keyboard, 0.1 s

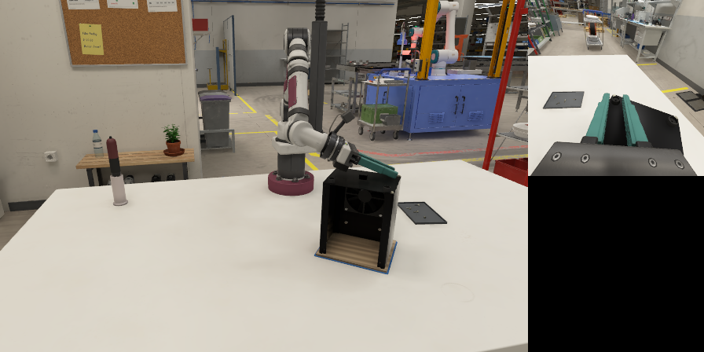R 306 288 825, 92 38 -11, -11 -1 -99, 23. Camera 497, 0 34 94, 100 1 0

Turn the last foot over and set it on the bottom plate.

> z7
